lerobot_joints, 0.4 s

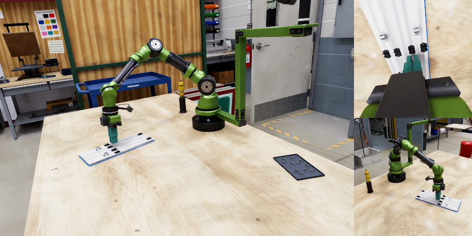R joints 33 47 43 92 -54 61 -8, 485 -31 38, 7 2 -100, 25 -97 0, 5. Camera 621 1013 473, -38 -86 -33, -90 43 -8
{"j1.pos": 33.3, "j2.pos": 47.4, "j3.pos": 42.6, "j4.pos": 91.6, "j5.pos": -54.4, "j6.pos": 60.6, "j7.pos": -8.4, "grip.pos": 6}

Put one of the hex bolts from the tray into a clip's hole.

{"j1.pos": 32.9, "j2.pos": 48.2, "j3.pos": 42.0, "j4.pos": 91.7, "j5.pos": -54.6, "j6.pos": 59.5, "j7.pos": -7.7, "grip.pos": 0}
